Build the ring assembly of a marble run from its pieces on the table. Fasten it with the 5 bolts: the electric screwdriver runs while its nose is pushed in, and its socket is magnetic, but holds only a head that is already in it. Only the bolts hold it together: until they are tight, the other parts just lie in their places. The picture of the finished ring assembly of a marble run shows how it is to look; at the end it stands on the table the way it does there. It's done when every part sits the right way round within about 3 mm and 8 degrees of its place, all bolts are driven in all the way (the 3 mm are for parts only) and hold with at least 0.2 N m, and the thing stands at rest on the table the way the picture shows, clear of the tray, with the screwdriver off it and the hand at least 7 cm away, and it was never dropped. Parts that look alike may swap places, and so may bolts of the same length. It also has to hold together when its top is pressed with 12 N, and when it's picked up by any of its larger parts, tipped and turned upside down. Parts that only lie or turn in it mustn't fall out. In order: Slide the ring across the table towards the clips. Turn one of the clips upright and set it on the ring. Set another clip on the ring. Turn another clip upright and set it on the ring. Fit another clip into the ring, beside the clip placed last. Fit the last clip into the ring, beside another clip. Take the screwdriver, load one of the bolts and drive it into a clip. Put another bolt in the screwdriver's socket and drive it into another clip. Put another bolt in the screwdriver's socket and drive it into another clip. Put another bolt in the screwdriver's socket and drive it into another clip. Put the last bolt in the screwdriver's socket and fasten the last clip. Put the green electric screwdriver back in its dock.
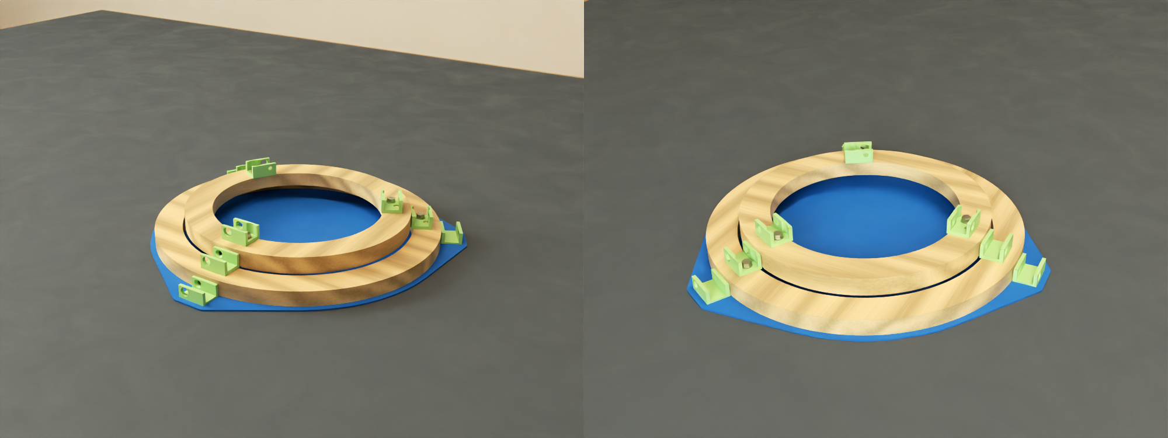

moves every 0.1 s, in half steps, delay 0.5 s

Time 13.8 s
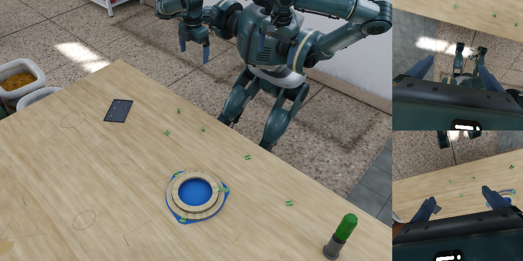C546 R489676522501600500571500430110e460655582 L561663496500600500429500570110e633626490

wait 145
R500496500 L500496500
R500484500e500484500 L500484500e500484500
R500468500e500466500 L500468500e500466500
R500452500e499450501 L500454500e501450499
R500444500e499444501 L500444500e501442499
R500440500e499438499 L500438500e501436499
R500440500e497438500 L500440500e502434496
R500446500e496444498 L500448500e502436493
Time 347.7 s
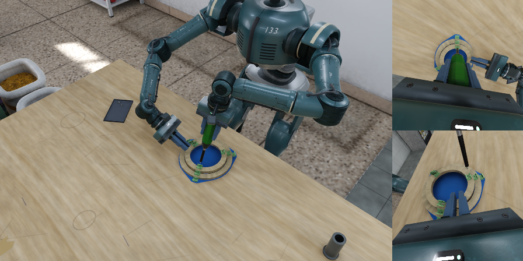C546 R481738456569561461450500413007e453687550 L501703440478598498415482550033e585656421

hold
R500500500
hold
hold
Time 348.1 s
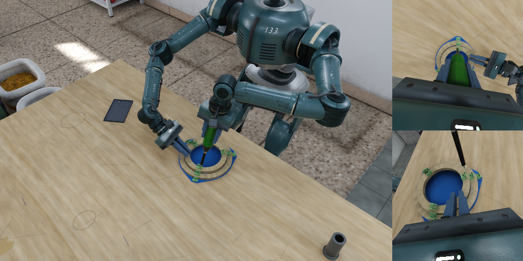C546 R481742454567564462450500413007e454687547 L501704440478597498415482550033e585657421

R500500500
hold
hold
hold
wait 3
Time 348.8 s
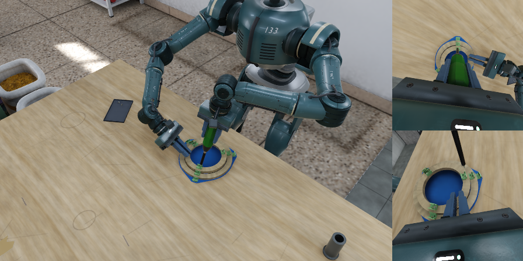C546 R481742454567564462450500413007e454688547 L501704440478597498415481550033e585657421

hold
hold
hold
hold
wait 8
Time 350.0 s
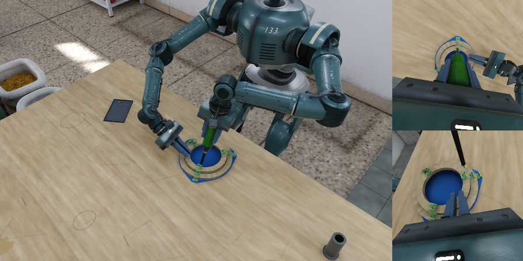C546 R481742454567564462450500413007e454688547 L501704440478597498415481550033e585657421

hold
L501498501
L501502504
L500504506
L501506507
L501504507
L502506506
L500506506
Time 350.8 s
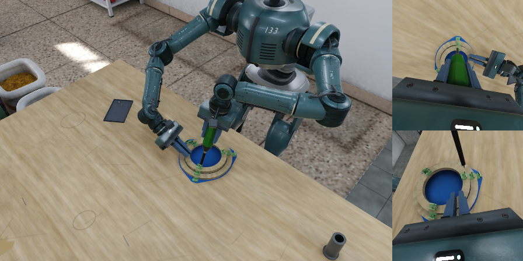C546 R481742454567564462450500413007e454688547 L501704440478597498415481550033e585657421

L500506506
L500504506
L500506503
L500506500
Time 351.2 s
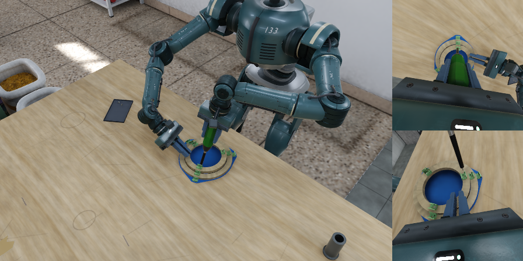C546 R481742454567564462450500413007e454688547 L501705441478597498415481550033e585658421

L499506499
L500504497
L499502499
L499502499
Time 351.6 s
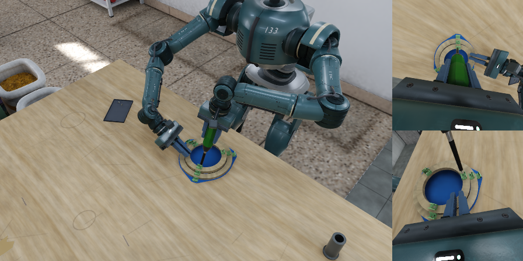C546 R481742454567564462450500413007e454688547 L501707442478597498415481550033e585658421

L499502499
L500502500
L500502500
L500504500
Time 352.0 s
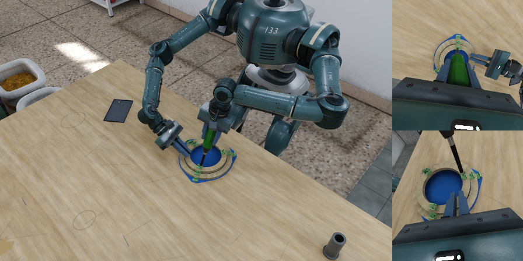C546 R481742454567564462450500413007e454688547 L501709442478597498415481550033e585659421

L500498500
hold
hold
hold
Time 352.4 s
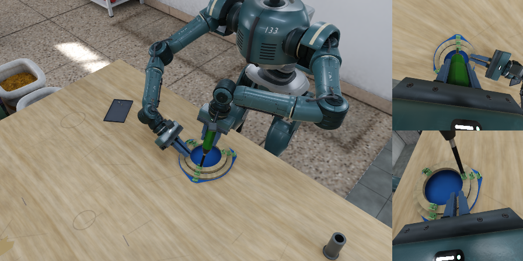C546 R481742454567564462450500413007e454688547 L501709442478597498415481550033e585659421

hold
hold
hold
hold
hold
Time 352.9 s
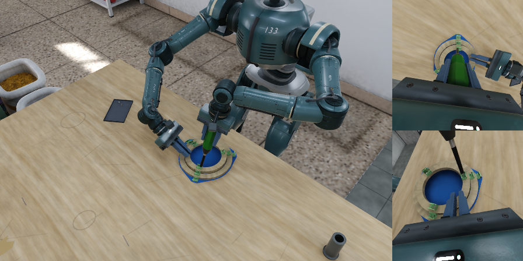C546 R481742454567564462450500413007e454688547 L501710441478598498415482550033e585659421

hold
hold
hold
hold
hold
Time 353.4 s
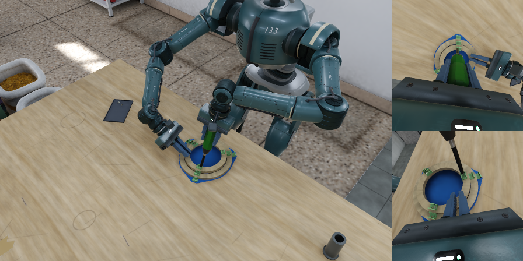C546 R481742454567564462450500413007e454688547 L501710442478597498415482550033e585659421

hold
L501498501
L503500500
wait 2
L500498500
L494498500500500494500
L489496499501500489500
L483496499501500486500
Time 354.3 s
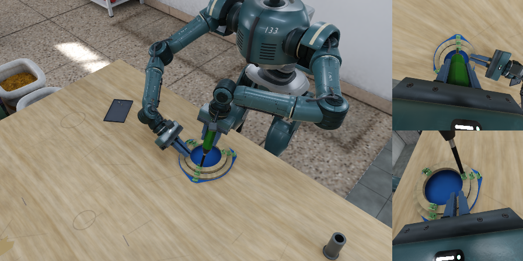C546 R481742454567564462450500413007e454688547 L501710442478597498415481550033e585659421

L482498497501500486500
L482498497501500486500
L480498499500500484500
L482498500500500484500
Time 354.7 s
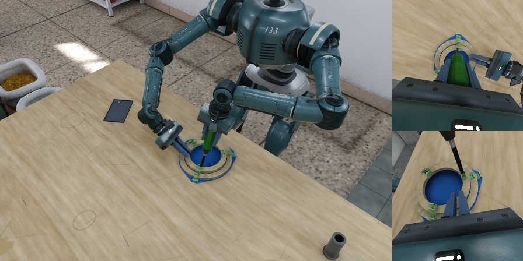C546 R481742454567564462450500413007e454688547 L500710441480598498415483550033e582659422

L482498500499500487500
L486498499502500490500
L490498501502500493500
hold
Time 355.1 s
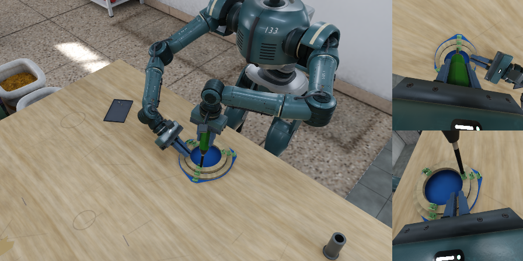C546 R481742454567564462450500413007e454688547 L496709441490600499413492549033e573658424

hold
hold
hold
hold
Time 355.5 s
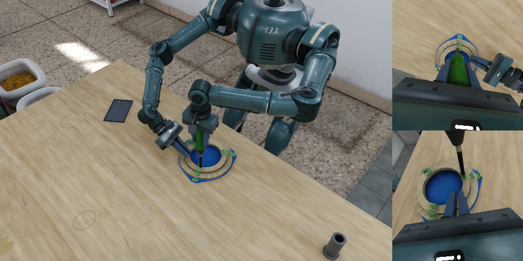C546 R481742454567564462450500413007e454688547 L493710441500600500413500549033e566657427

hold
R500502500
R500504500 L500498503
R501508501 L501500504
R500508500 L502500506
R500508500 L501500504
R500506500
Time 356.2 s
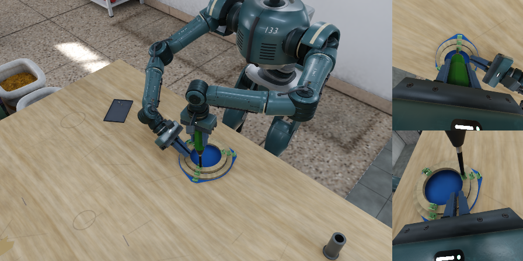C546 R481742454567564462450500413007e454688547 L493710441500600500413500549033e566657427

R500506500 L501500499
R500504500 L502500496
R500504500 L502500493
R500504500 L500500494
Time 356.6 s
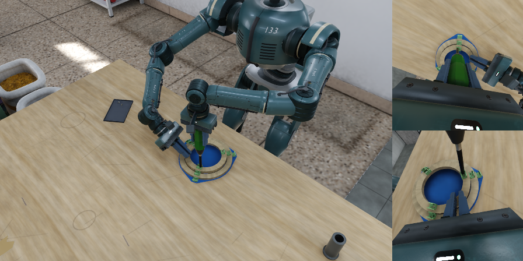C546 R481743454567564462450500413007e455688546 L493710441500600499413500549033e566657427

L500500494
R500506500 L499500496
L499500499
L497502503
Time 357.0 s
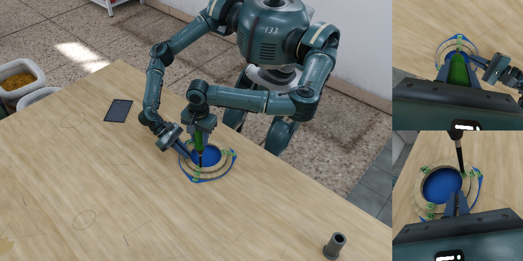C546 R481744454567563462450500413007e455689546 L493710441500600500413500549033e567657427

L498502504
L501502504
L500504503
L500506500
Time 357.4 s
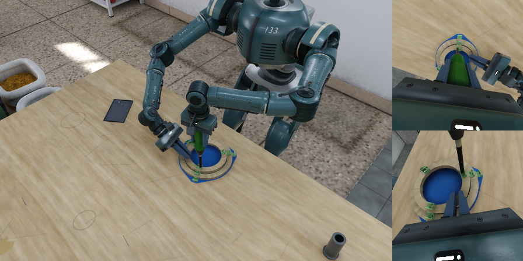C546 R481744454567563461450500413007e455689546 L493710440500600501413499549033e566657427

L499508499
L500508500
L500508500
L500508500
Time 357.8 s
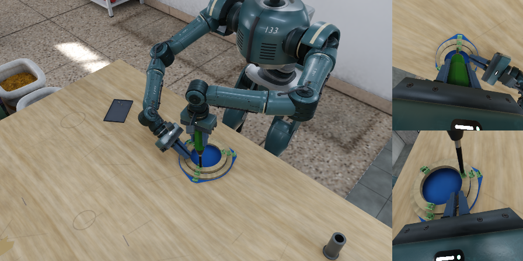C546 R481744454567563461450500413007e455689546 L493710441500600499413500549033e566657427

hold
L500508500
hold
L500510500
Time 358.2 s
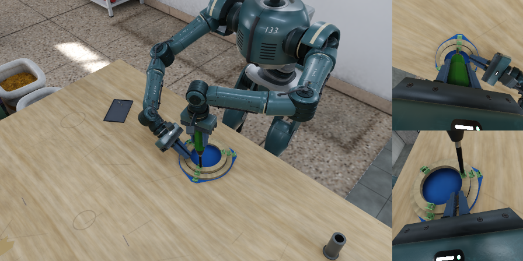C546 R481744454567563461450500413007e455689546 L493710441500600500413500549033e566657427

hold
hold
hold
hold
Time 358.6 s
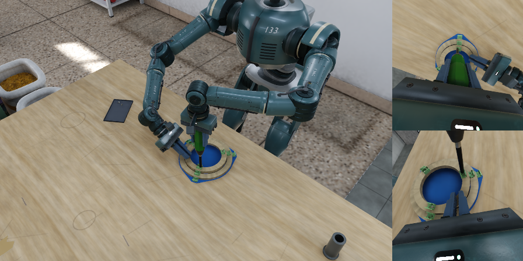C546 R481744454567563461450500413007e455689546 L493710441500600500413500549033e566658427

L500510500
hold
hold
hold
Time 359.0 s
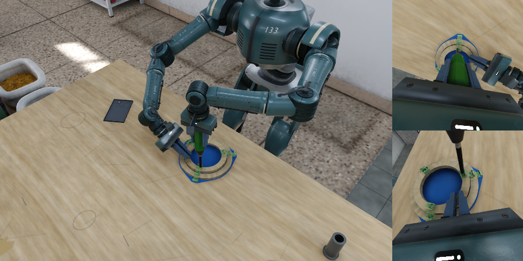C546 R481744454567563461450500413007e455689546 L493711441500600500413500549033e566658427

hold
hold
L500510500
hold
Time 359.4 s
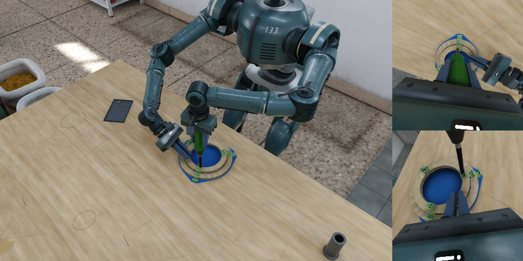C546 R481744454567563461450500413007e455689546 L493711441500600500413500549033e566658427

hold
L500510500
hold
hold
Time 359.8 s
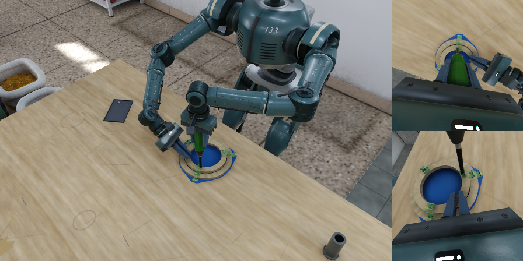C546 R481744454567563461450500413007e455689546 L493711441500600500413500549033e566658427

L500510500
hold
hold
hold
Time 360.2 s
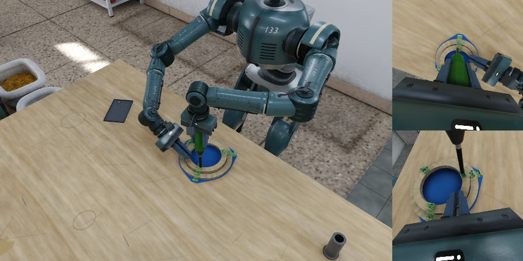C546 R481744454567563461450500413007e455689546 L493711441500600500413500549033e566658427

hold
hold
hold
hold
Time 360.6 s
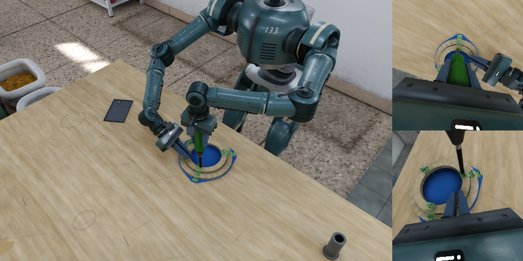C546 R481744454567563461450500413007e455689546 L493711441500600500413500549033e566658427

hold
hold
hold
hold
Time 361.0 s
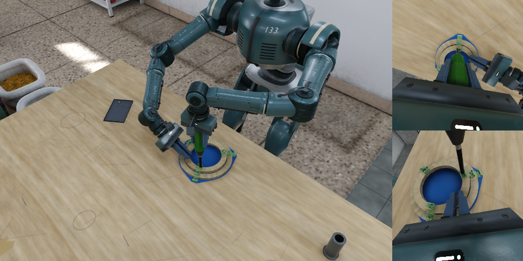C546 R481744454567563461450500413007e455689546 L493711441500600500413500549033e566658427

hold
hold
hold
L500502500
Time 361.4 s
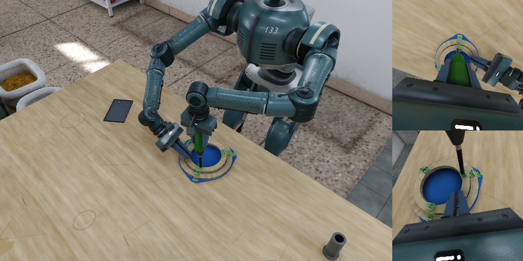C546 R481744454567563461450500413007e455689546 L493711441500600500413500549033e566658427

L500498500
hold
L500502500
L500502503
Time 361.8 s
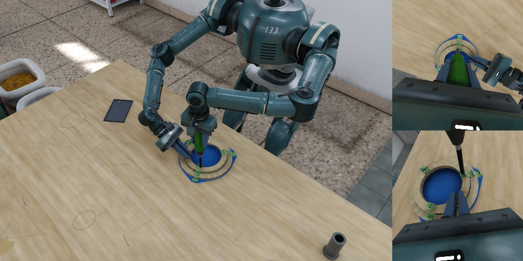C546 R481744454567563461450500413007e455689546 L493711441500600500413500549033e566658427

L500500506
R500506503 L501502507
L501502507
hold
L500502503
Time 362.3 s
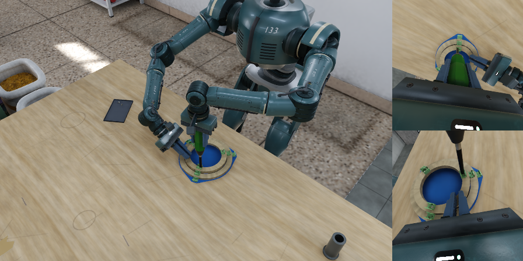C546 R481744454567563461450500413007e455689546 L493711441500600500413500549033e566658427

L501502499
L500502494
L501502492
L499502490
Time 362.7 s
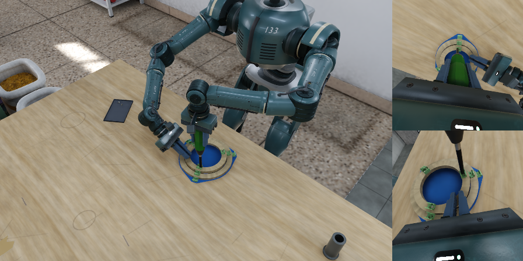C546 R481744454567563461450500413007e455689546 L493711442500600498413501549033e566657427

hold
L499502496
L499504501
L498504504
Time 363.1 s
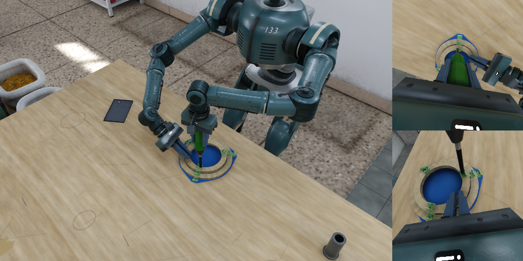C546 R481744454567563461450500413007e455689546 L493711441500600500413500549033e566658427

L500504506
hold
L500506503
L500508500
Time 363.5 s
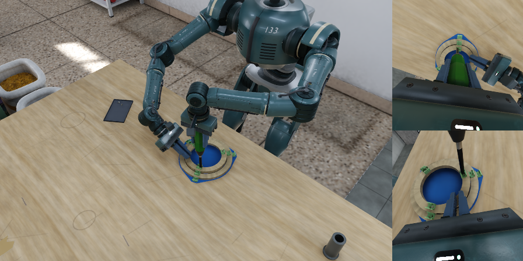C546 R481744454567563461450500413007e455689546 L493711440500600501413499549033e566658427

L500510500
L500510500
L500510500
hold
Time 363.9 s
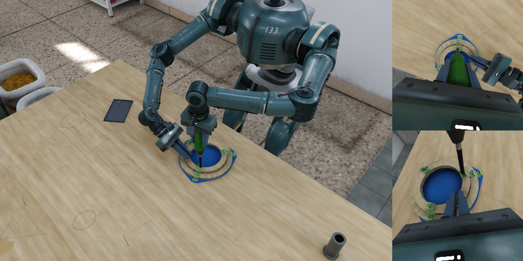C546 R481744454567563461450500413007e455689546 L493711441500600499413500549033e566658427

hold
L500510500
hold
hold
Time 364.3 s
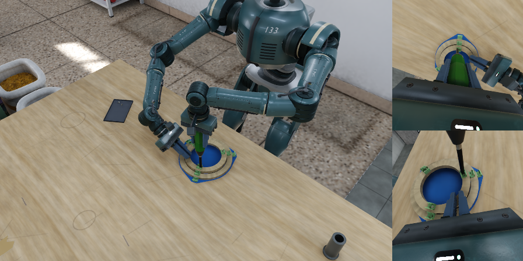C546 R481744454567563461450500413007e455689546 L493711441500600500413500549033e566658427

hold
L499510501
hold
hold
L500512500
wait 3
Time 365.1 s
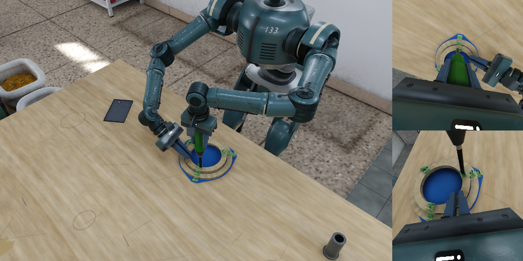C546 R481744454567563461450500413007e455689546 L493712441500600500413500549033e566658427

hold
L500514500
hold
hold
hold
hold
L500516500
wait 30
R500508500
R500510500
R499512499
L500514500
R499512501 L500512500
L500506500
L500498500
L500488500
R500510503 L500480500
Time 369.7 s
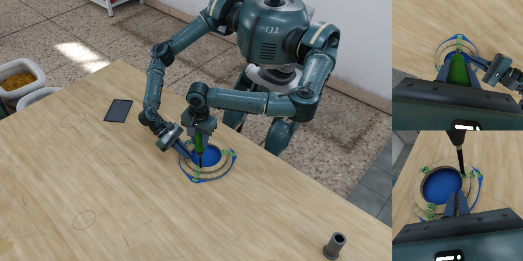C546 R481744453567563461450500413007e456689546 L493712441500600500413500549033e566658427

R500506503 L499464501
R498500504501502501500 L499450501
R494488502501504501500 L499450501
R486478502503512503500 L500454500
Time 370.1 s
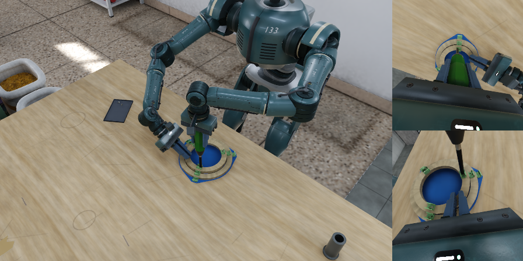C546 R481744453567563461450500413007e455689546 L493711441500600500413500549033e566658427

R466474501502528506500 L500464500
R442478504505548509500 L500478500
R416484505511566509500 L499490501
R405488507514576509500
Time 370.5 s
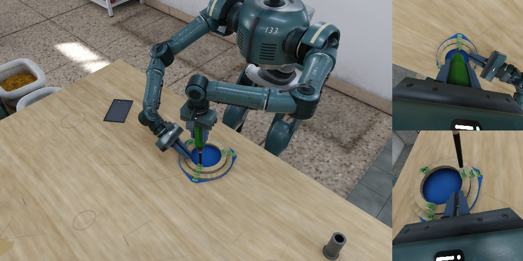C546 R481744454567563460449500414007e455689547 L493703441500600500413500549033e566654428

R404492510512578508500
R410494510511574506500e479424516
R413496513513570502500
R413494516514570501500
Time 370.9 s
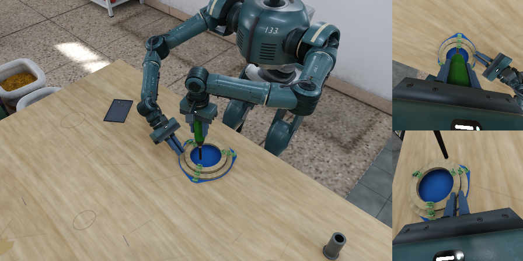C546 R470739454548569446425500434007e448682557 L493698441500600500413500549033e566652428

R415494522516574500500e497472500
R416494529517580498500
R417498542517586495500 L500498500
R425498551516588494500
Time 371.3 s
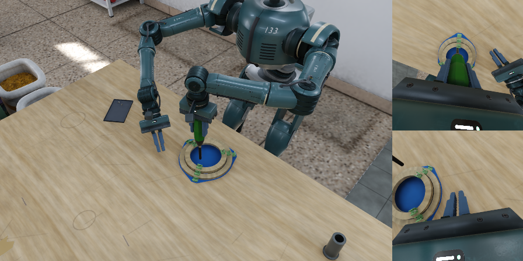C546 R451738457512576436402500481007e444668561 L493698441500600500413500549033e566652428

R433502560515588492500
R439502564513588488500
R444502566512588487500
R448502568509588484500
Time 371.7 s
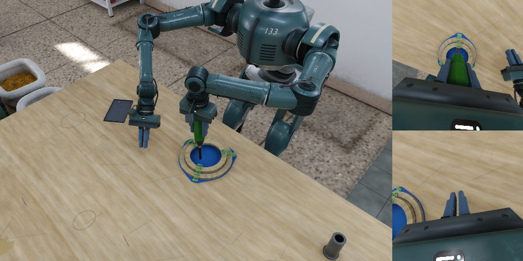C546 R433737463480583448407500536007e444663561 L493698441500600500413500549033e566652428

R449502566507588483500
R451502568504586483500
R452502567501586483500
R458504567498586483500
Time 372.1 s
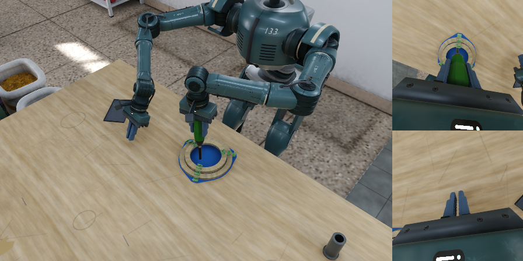C546 R420737476462589476447500585007e444663560 L493698441500600500413500549033e566652428

R465506572497588484500
R477508579494586484500e494502527
R483508587492586485500
R490510592488586487500
